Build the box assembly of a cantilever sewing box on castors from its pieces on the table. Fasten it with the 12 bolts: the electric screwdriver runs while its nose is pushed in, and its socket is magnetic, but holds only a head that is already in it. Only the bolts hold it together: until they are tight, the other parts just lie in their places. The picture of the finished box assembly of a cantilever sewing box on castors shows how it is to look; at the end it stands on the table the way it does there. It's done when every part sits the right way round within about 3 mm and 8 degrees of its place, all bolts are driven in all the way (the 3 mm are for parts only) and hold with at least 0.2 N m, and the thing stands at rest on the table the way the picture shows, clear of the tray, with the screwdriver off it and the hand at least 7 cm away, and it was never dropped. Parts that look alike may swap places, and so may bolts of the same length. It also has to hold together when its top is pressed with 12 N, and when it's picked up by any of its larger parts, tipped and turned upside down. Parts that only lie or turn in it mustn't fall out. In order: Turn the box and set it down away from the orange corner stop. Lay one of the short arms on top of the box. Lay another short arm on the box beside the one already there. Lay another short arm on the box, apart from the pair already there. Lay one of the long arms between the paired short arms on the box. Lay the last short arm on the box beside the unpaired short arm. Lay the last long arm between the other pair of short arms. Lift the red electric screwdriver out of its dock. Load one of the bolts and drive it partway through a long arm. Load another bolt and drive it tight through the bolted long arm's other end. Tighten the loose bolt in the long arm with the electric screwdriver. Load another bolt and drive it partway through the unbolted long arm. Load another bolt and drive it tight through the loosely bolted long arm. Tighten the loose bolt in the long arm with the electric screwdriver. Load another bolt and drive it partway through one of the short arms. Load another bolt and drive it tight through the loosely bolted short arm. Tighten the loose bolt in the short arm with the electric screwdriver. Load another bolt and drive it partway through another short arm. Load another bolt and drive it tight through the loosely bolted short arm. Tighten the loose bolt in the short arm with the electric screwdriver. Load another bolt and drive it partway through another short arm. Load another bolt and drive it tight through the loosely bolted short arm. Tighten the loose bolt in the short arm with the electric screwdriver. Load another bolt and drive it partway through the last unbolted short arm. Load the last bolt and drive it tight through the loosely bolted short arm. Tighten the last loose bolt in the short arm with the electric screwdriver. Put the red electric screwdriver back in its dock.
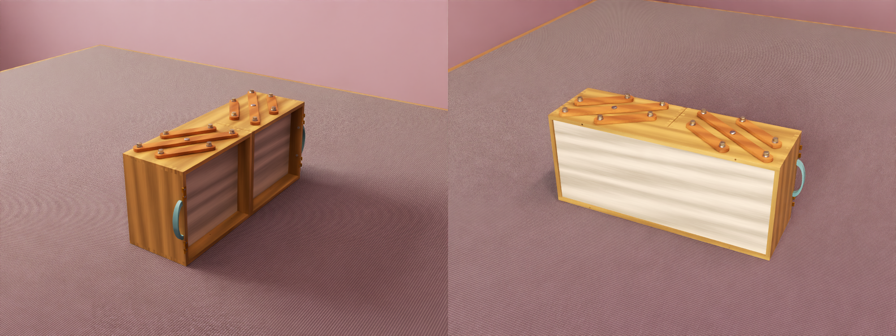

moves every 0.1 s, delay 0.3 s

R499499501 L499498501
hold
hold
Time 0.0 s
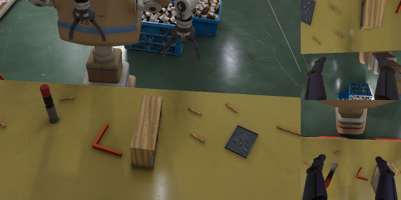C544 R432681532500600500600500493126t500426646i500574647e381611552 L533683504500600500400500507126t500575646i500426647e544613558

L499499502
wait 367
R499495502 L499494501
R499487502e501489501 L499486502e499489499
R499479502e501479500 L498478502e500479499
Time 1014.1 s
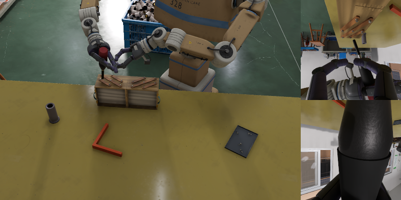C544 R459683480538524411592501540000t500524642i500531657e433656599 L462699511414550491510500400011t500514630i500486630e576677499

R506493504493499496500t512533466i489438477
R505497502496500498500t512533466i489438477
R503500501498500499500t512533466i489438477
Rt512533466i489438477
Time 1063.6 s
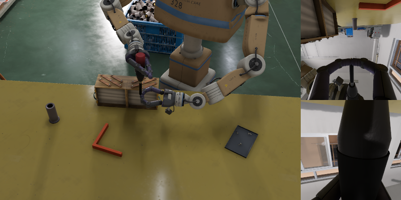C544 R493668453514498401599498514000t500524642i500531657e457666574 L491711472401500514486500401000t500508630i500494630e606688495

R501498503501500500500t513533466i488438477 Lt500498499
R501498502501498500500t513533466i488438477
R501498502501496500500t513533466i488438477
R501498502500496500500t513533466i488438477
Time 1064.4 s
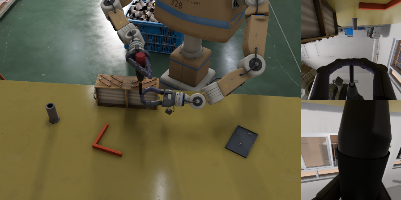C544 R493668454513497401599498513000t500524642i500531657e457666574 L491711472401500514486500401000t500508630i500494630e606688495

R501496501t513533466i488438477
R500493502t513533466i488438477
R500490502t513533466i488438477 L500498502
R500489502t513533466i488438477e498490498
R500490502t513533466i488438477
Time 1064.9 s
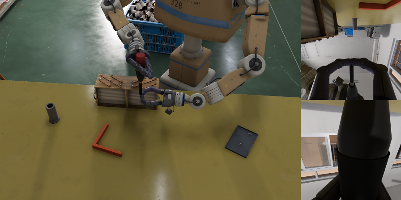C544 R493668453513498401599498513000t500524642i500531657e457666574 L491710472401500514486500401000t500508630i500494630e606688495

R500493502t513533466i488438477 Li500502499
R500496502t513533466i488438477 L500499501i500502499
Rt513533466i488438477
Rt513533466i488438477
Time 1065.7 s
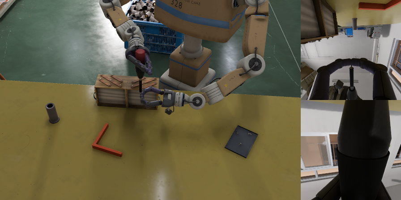C544 R493664454513497401599498513000t500524642i500531657e456663574 L491711472401500514486500401000t500507629i500495630e606687495

Rt513533466i488438477
Rt513533466i488438477
Rt513533466i488438477
Rt513533466i488438477
Rt513533466i488438477
Rt513533466i488438477
Rt513533466i488438477
Rt513533466i488438477
Rt513533466i488438477
Rt513533466i488438477
Rt513533466i488438477
Rt513533466i488438477
Rt513533466i488438477
Rt513533466i488438477
Rt513533466i488438477
Rt513533466i488438477
Rt513533466i488438477
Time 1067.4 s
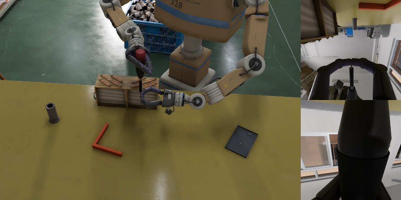C544 R493664454513497401599498513000t500524642i500531657e456663574 L491711472401500514486500401000t500507629i500495630e606687495

Rt513533466i488438477
Rt513533466i488438477
Rt513533466i488438477
Rt513533466i488438477
Rt513533466i488438477
Rt513533466i488438477
Rt513533466i488438477
Rt513533466i488438477
Rt513533466i488438477
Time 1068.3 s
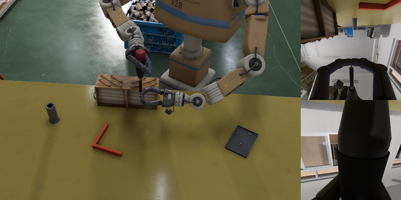C544 R493664454513497401599498513000t500524642i500531657e456663574 L491711472401500514486500401000t500507629i500495630e606687495

Rt513533466i488438477
Rt513533466i488438477
Rt513533466i488438477
Rt513533466i488438477
Rt513533466i488438477
Rt513533466i488438477
Rt513533466i488438477
Rt513533466i488438477
Rt513533466i488438477
Rt513533466i488438477
Rt513533466i488438477
Rt513533466i488438477
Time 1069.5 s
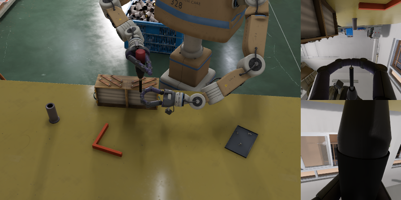C544 R493664454513497401599498513000t500524642i500531657e456663574 L491711472401500514486500401000t500507629i500495630e606687495

Rt513533466i488438477
Rt513533466i488438477
Rt513533466i488438477
Rt513533466i488438477
Rt513533466i488438477
Rt513533466i488438477
Rt513533466i488438477
Rt513533466i488438477
Rt513533466i488438477
Rt513533466i488438477
Rt513533466i488438477
Rt513533466i488438477
Rt513533466i488438477
Rt513533466i488438477
Rt513533466i488438477
Rt513533466i488438477
Rt513533466i488438477
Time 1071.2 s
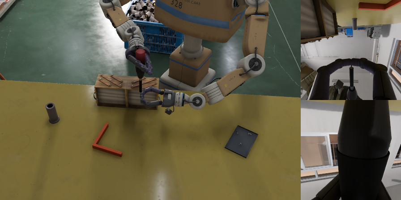C544 R493664454513497401599498513000t500524642i500531657e456663574 L491711472401500514486500401000t500507629i500495630e606687495

Rt513533466i488438477
Rt513533466i488438477
Rt513533466i488438477 Li500501499
Rt513533466i488438477 Lt500502500i500498500
Rt513533466i488438477 Lt500505501i500494501
Rt513533466i488438477 Li500493501
Rt513533466i488438477
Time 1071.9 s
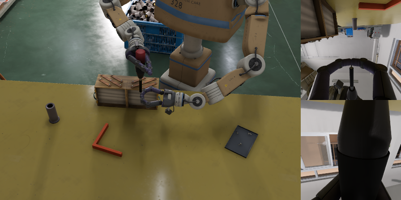C544 R493664454513497401599498513000t500524642i500531657e456663574 L491711472401500514486500401000t500507629i500495630e606687495

Rt513533466i488438477
Rt513533466i488438477 Li500499500
Rt513533466i488438477 Lt500501500
Rt513533466i488438477 L502498502t500503500i500498500
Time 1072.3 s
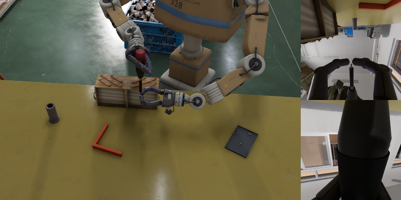C544 R493664454513497401599498513000t500524642i500531657e456663574 L491711472401500514486500401006t500512630i500489631e606687495

Rt513533466i488438477 L503498502t500501500i500499500
R500498503t513533466i488438477 L506498502t500502500i500498500
R500499505t513533466i488438477 L509498503500500499500
R498501511t513533466i488438477 L511496507500499497500
R496503518501499500500t513533466i488438477 L511493514500498494500
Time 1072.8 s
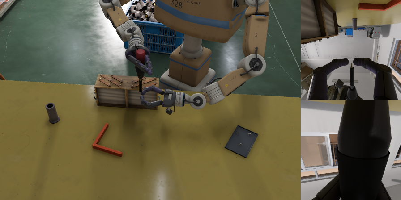C544 R493664454513497401599498513000t500524642i500531657e456663574 L492711472401500514486500401009t500514630i500487631e606688495

R493505527t513533466i488438477 L510490526500496491500
R492507533501499500500t513533466i488438477 L508486536499494487500
R490509537501499500500t513533466i488438477 L506484543499493484500
R490509537501498500500t513533466i488438477 L505483547499493483500
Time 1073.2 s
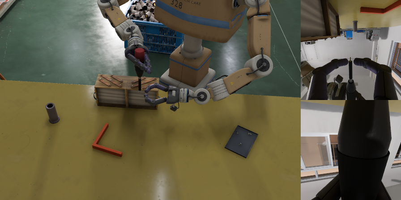C544 R492666458514498401599498514000t500524642i500531657e453664576 L496710475401507511489501401011t500515630i500486631e613688494

R490509537t513533466i488438477 L505483547499493482500
R491509537501498499500t513533466i488438477 L505483545499493482500
R492509533t513533466i488438477 L504485538499493485500
R493509528t513533466i488438477 L503488532499494488500
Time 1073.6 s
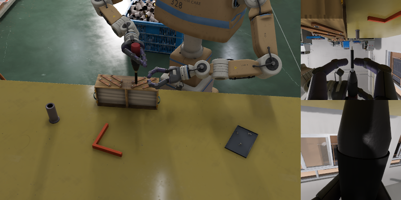C544 R487670473515499401599498515000t500524642i500531657e444668587 L498704493404529501499502400011t500515630i500486631e622687494

R495508520t513533466i488438477e493501516 L502492521500496491500
R498507513t513533466i488438477 L501495511500498494500
R500506506t513533466i488438477 L501498505
R502504503t513533466i488438477
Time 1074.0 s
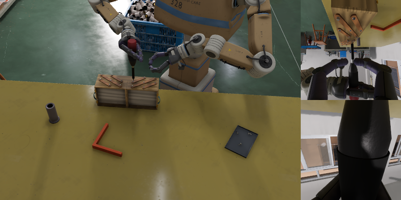C544 R484674486517499401599497517000t500524642i500531657e438670599 L500699508412547492509500400011t500515630i500486631e613683490

Rt513533466i488438477
R501499501t513533466i488438477
Rt513533466i488438477
Rt513533466i488438477
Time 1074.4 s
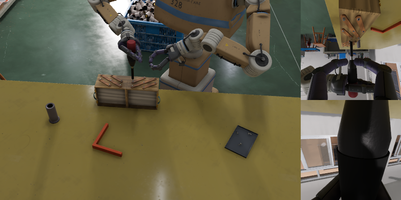C544 R483677488517499401599497517000t500524642i500531657e437671602 L500699509414550491510500401011t500515630i500486631e608680489

Rt513533466i488438477
Rt513533466i488438477 L501498501
Rt513533466i488438477
Rt513533466i488438477
Rt513533466i488438477
Rt513533466i488438477
Rt513533466i488438477
Rt513533466i488438477
Rt513533466i488438477
Rt513533466i488438477
Rt513533466i488438477
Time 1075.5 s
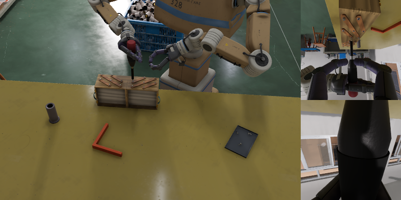C544 R483677488517499401599497517000t500524642i500531657e437672602 L500699509414550491510500401011t500515630i500486631e608680489

Rt513533466i488438477
Rt513533466i488438477
Rt513533466i488438477
Rt513533466i488438477
Rt513533466i488438477
Rt513533466i488438477
Rt513533466i488438477
Rt513533466i488438477
Rt513533466i488438477
Rt513533466i488438477
Rt513533466i488438477
Rt513533466i488438477
Rt513533466i488438477
Rt513533466i488438477
Rt513533466i488438477
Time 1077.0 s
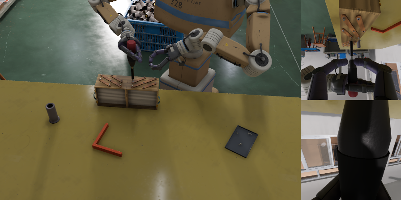C544 R483677488517499401599497517000t500524642i500531657e437672602 L500699509414550491510500401011t500515630i500486631e608680489

R502499501t513533466i488438477
Rt513533466i488438477
R502499501t513533466i488438477
R502499501t513533466i488438477
R502500500t513533466i488438477
R501501500t513533466i488438477
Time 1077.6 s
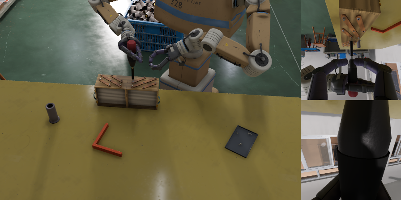C544 R483677488517499401599497517000t500524642i500531657e437672602 L500699509414550491510500401011t500515630i500486631e608680489

Rt513533466i488438477
R501500501t513533466i488438477
Rt513533466i488438477
Rt513533466i488438477
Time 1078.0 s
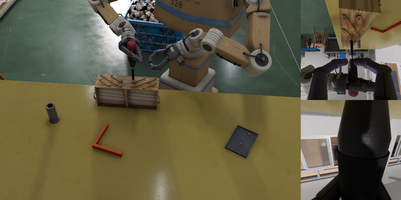C544 R484678488517499401599497517000t500524642i500531657e437672602 L500699509414550491510500401011t500515630i500486631e608680489

Rt513533466i488438477
Rt513533466i488438477
Rt513533466i488438477
Rt513533466i488438477
Rt513533466i488438477
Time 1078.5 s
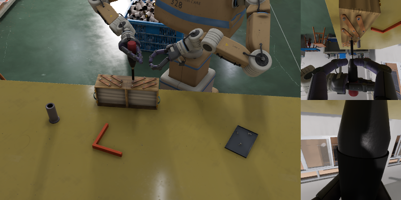C544 R484678488517499401599497517000t500524642i500531657e437672602 L500699509414550491510500401011t500515630i500486631e608680489

Rt513533466i488438477
Rt513533466i488438477
Rt513533466i488438477
Rt513533466i488438477
Rt513533466i488438477
Rt513533466i488438477
Rt513533466i488438477
Rt513533466i488438477
Rt513533466i488438477
Rt513533466i488438477
Rt513533466i488438477
Rt513533466i488438477
Rt513533466i488438477
Rt513533466i488438477
Rt513533466i488438477
R501498501t513533466i488438477
R500497501t513533466i488438477
R500496501t513533466i488438477
R500495502t513533466i488438477
Rt513533466i488438477
Rt513533466i488438477
R501498501t513533466i488438477
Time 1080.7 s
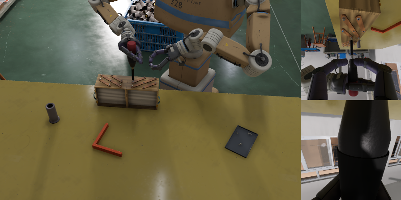C544 R483678488517500401599497517000t500524642i500531657e437672602 L500699509414550491510500401011t500515630i500486631e608680489

R501500501t513533466i488438477
Rt513533466i488438477
R501500501t513533466i488438477
Rt513533466i488438477
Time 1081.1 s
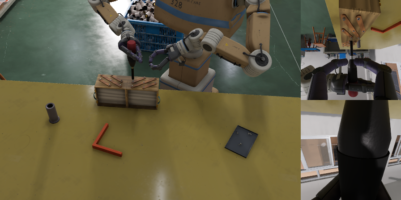C544 R483677488517499401599497517000t500524642i500531657e437672602 L500699509414550491510500401011t500515630i500486631e608680489

Rt513533466i488438477
Rt513533466i488438477
Rt513533466i488438477
Rt513533466i488438477
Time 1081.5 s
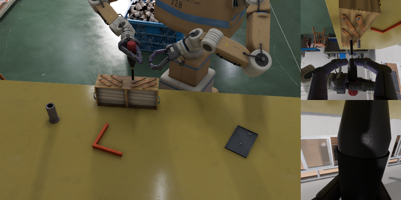C544 R483678488517499401599497517000t500524642i500531657e437672602 L500699509414550491510500401011t500515630i500486631e608680489

Rt513533466i488438477
Rt513533466i488438477
Rt513533466i488438477
Rt513533466i488438477
Rt513533466i488438477
Rt513533466i488438477
Rt513533466i488438477
Rt513533466i488438477
Rt513533466i488438477
Rt513533466i488438477
Rt513533466i488438477
Rt513533466i488438477
Rt513533466i488438477
Rt513533466i488438477
Rt513533466i488438477
Rt513533466i488438477
Rt513533466i488438477
Rt513533466i488438477
R501499501t513533466i488438477
R502499501t513533466i488438477
R502499501t513533466i488438477
R502499501t513533466i488438477
R502500501t513533466i488438477
Rt513533466i488438477
Rt513533466i488438477
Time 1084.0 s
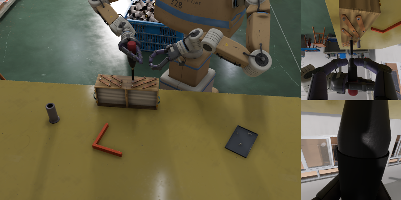C544 R484678488517499401599497517000t500524642i500531657e437673602 L500699509414550491510500401011t500515630i500486631e608680489

R501499500t513533466i488438477
R501500500t513533466i488438477
R501501501t513533466i488438477
Rt513533466i488438477
Rt513533466i488438477
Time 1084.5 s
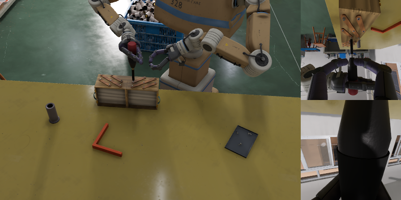C544 R484679488517499401599497517000t500524642i500531657e438673602 L500699509414550491510500401011t500515630i500486631e608680489

Rt513533466i488438477
Rt513533466i488438477
Rt513533466i488438477
Rt513533466i488438477
Rt513533466i488438477
Rt513533466i488438477
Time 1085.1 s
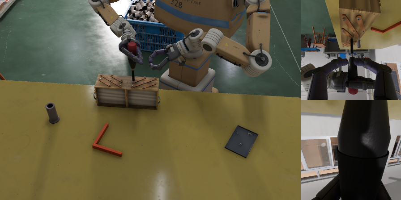C544 R484680488517499401599497517000t500524642i500531657e438673602 L500699509414550491510500401011t500515630i500486631e608680489

Rt513533466i488438477
Rt513533466i488438477
Rt513533466i488438477
R501499501t513533466i488438477
Rt513533466i488438477
Rt513533466i488438477
Rt513533466i488438477
Rt513533466i488438477
Rt513533466i488438477
Rt513533466i488438477
Rt513533466i488438477
Rt513533466i488438477
Rt513533466i488438477
Rt513533466i488438477
Rt513533466i488438477
R501498501t513533466i488438477
R500497501t513533466i488438477
Rt513533466i488438477
R500496502t513533466i488438477
R501497502t513533466i488438477
Rt513533466i488438477
R501499501t513533466i488438477
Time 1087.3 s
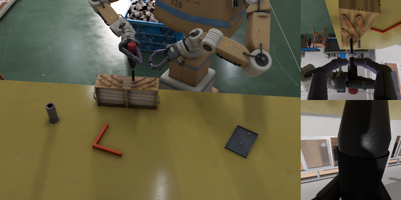C544 R484680488517499401599497517000t500524642i500531657e438673602 L500699509414550491510500401011t500515630i500486631e608680489

R501500501t513533466i488438477
Rt513533466i488438477
Rt513533466i488438477
Rt513533466i488438477
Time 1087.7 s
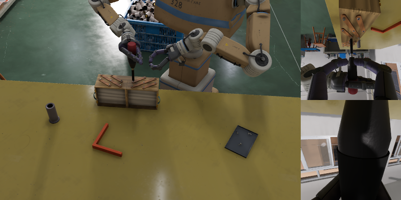C544 R484680488517499401599497517000t500524642i500531657e438673602 L500699509414550491510500401011t500515630i500486631e608680489

Rt513533466i488438477
Rt513533466i488438477
Rt513533466i488438477
Rt513533466i488438477
Rt513533466i488438477
Rt513533466i488438477
Rt513533466i488438477
Rt513533466i488438477
Rt513533466i488438477
Rt513533466i488438477
Rt513533466i488438477
Rt513533466i488438477
Rt513533466i488438477
Rt513533466i488438477
Rt513533466i488438477
Rt513533466i488438477
Rt513533466i488438477
Rt513533466i488438477
Rt513533466i488438476
Rt513533466i488438476
Rt513533466i488438477
Rt513533466i488438477
Rt513533466i488438477
Rt513533466i488438477
Rt513533466i488438477
Rt513533466i488438477
Rt513533466i488438477
Rt513533466i488438477
Rt513533466i488438477
Rt513533466i488438477
Rt513533466i488438477
Rt513533466i488438477
Rt513533466i488438477
Rt513533466i488438477
Rt513533466i488438477
Rt513533466i488438477
Rt513533466i488438477
Rt513533466i488438477
Rt513533466i488438477
Rt513533466i488438477
Rt513533466i488438477
Rt513533466i488438477
Rt513533466i488438477
Rt513533466i488438477
Rt513533466i488438477
Rt513533466i488438477
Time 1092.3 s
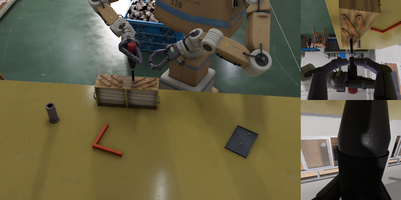C544 R484680488517499401599497517000t500524642i500531657e438673602 L500699509414550491510500401011t500515630i500486631e608680489

Rt513533466i488438477
Rt513533466i488438477
Rt513533466i488438477
Rt513533466i488438477
Rt513533466i488438477
Rt513533466i488438477
Rt513533466i488438477
Rt513533466i488438477
Rt513533466i488438477
Rt513533466i488438477
Rt513533466i488438477
Rt513533466i488438477
Rt513533466i488438477
R501500501t513533466i488438477
R501501501499499500500t513533466i488438477
R501503501t513533466i488438477
R500505501499500500500t513533466i488438477
Rt513533466i488438477
R501503501499500500500t513533466i488438477
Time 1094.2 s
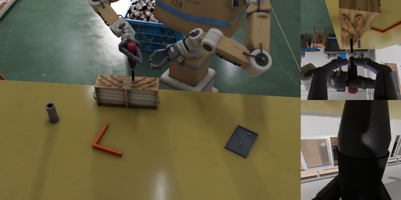C544 R484680488518498402598497518000t500524642i500531657e438673602 L500699509414550491510500401011t500515630i500486631e608680489

Rt513533466i488438477
Rt513533466i488438477
Rt513533466i488438477
Rt513533466i488438477
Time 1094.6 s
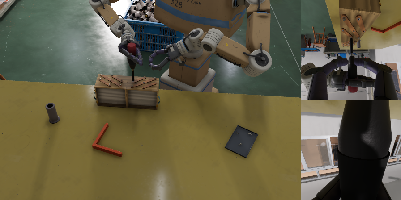C544 R484681488517498402598497518000t500524642i500531657e438674602 L500699509414550491510500401011t500515630i500486631e608680489

Rt513533466i488438477
Rt513533466i488438477
Rt513533466i488438477
Rt513533466i488438477
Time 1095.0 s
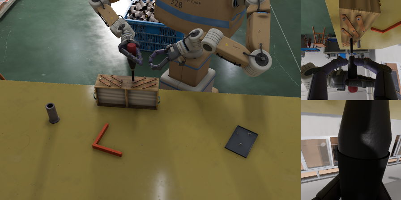C544 R484681488518498402598497518000t500524642i500531657e438674602 L500699509414550491510500401011t500515630i500486631e608680489

Rt513533466i488438477
Rt513533466i488438477
Rt513533466i488438477
R501502501t513533466i488438477
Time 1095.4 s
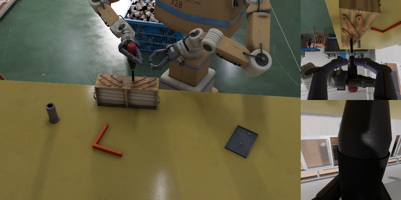C544 R484681488518498402598497518000t500524642i500531657e438674602 L500699509414550491510500401011t500515630i500486631e608680489

R501502501500500500500t513533466i488438477
R501501501t513533466i488438477
R501499501t513533466i488438477
R501498501500500500500t513533466i488438477
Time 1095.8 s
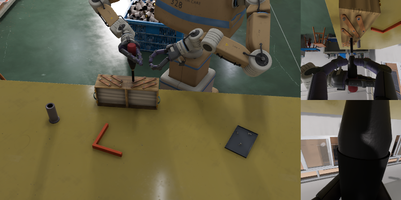C544 R484681488518498402598497518000t500524642i500531657e438674602 L500699509414550491510500401011t500515630i500486631e608680489

R501498501t513533466i488438477
Rt513533466i488438477
Rt513533466i488438477
Rt513533466i488438477
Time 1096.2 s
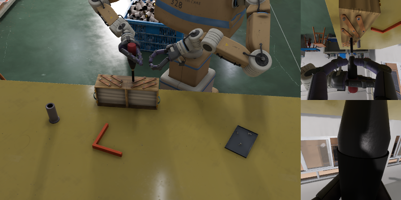C544 R484681488518500402598496518000t500524642i500531657e438673602 L500699509414550491510500401011t500515630i500486631e608680489

Rt513533466i488438477
Rt513533466i488438477
Rt513533466i488438477
Rt513533466i488438477
Rt513533466i488438477
Rt513533466i488438477
Rt513533466i488438477
Rt513533466i488438477
Rt513533466i488438477
Rt513533466i488438477
Rt513533466i488438477
Rt513533466i488438477
Rt513533466i488438477
Rt513533466i488438477
Rt513533466i488438477
Rt513533466i488438477
Rt513533466i488438477
Rt513533466i488438477
Rt513533466i488438477
Rt513533466i488438477
Rt513533466i488438477
Rt513533466i488438477
Rt513533466i488438477
Rt513533466i488438477
Rt513533466i488438477
Rt513533466i488438477
Rt513533466i488438477
Rt513533466i488438477
Rt513533466i488438477
Rt513533466i488438477
Rt513533466i488438477
Rt513533466i488438477
Rt513533466i488438477
Rt513533466i488438477
Rt513533466i488438477
Rt513533466i488438477
Rt513533466i488438477
Rt513533466i488438477
Rt513533466i488438477
Rt513533466i488438477
Rt513533466i488438477
Rt513533466i488438477
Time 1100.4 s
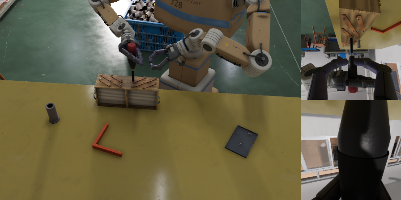C544 R484681488518500402598496518000t500524642i500531657e438673602 L500699509414550491510500401011t500515630i500486631e608680489

Rt513533466i488438477
Rt513533466i488438477
Rt513533466i488438477
Rt513533466i488438477 L504500499502498499500
Rt513533466i488438477 L510503495505496497500
R501498500500500501500t513533466i488438477 L520507490510493495500
R502499499501500501500t513533466i488438477 L530512485516489492500
R504501494505500502500t513533466i488438477 L538514482520485490500
R507505489509500504500t513533466i488438477 L541515480521483488500t500499500i500501500
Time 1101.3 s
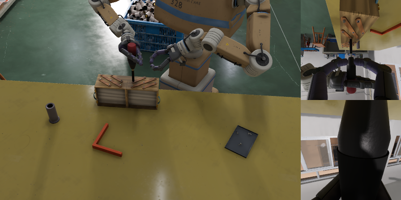C544 R484681488518499402598496518000t500524642i500531657e438673602 L502700508415552491513503401011t500515630i500486631e609679488

R509508484512500506500t513533466i488438477 L543517478521481488500
R510510482515500507500t513533466i488438477 L542517478520481488500
R510511481517500508500t513533466i488438477e507474470 L543518478519479488500
R509513482517500508500t513533466i488438477 L542518479518478487500e520484497
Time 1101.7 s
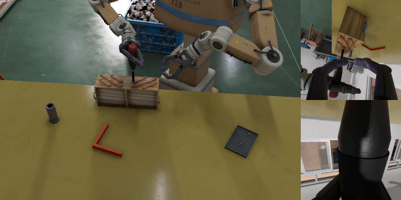C544 R485682485518507402598499518000t500524642i500531657e438671599 L517706501424565490534526409011t500514630i500486631e618673485

R508512486514501507500t513533466i488438477 L541519479517478488500e518482497
R506508490511501505500t513533466i488438477 L540519478516477488500e518480497
R503502494508500503500t513533466i488438477 L541519477515476488500
R501494498t513533466i488438477 L539516478513476488500e513483499
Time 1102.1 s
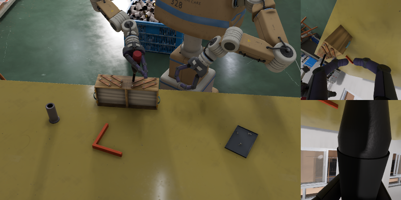C544 R489688477516530406598506518000t500524642i500531657e441661588 L535714492439578490563540434010t500514630i500487631e628668484

R500488500t513533466i488438477 L540517478512475488500e510481498
R501483500499500500500t513533466i488438477 L540517478511474488500e508482498
R502481495496499498500t513533466i488438477 L539517478510474488500e505487498
R502478489493498496500t513533466i488438477 L541517477509474488500
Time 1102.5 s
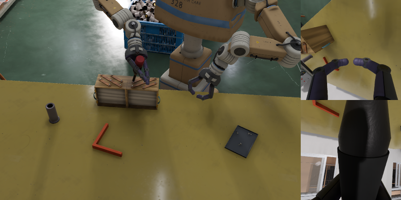C544 R491691474513541410598509519000t500524642i500531657e445657582 L552723483456589491586540468010t500514630i500487631e635661484

R502477484490498495500t513533466i488438477 L541517477507473488500e501492499
R503475482488497494500t513533466i488438477 L541518478506472488500e498490498
R504475481487497493500t513533466i488438477 L539518479504473488500
R504474480487497493500t513533466i488438477 L540520480502473488500e492497497
